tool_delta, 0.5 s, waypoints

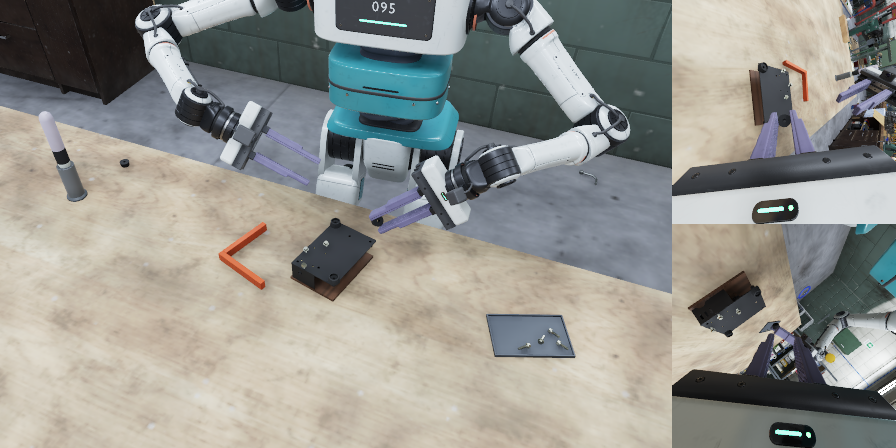R -58 720 925, 88 41 -26, 48 -71 52, 36. L 84 788 848, -77 62 13, -55 -76 35, 22. Base. Camera 918, 0 68 73, 100 1 0

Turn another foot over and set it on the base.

R479501532 L520572513479488424478 B500500500
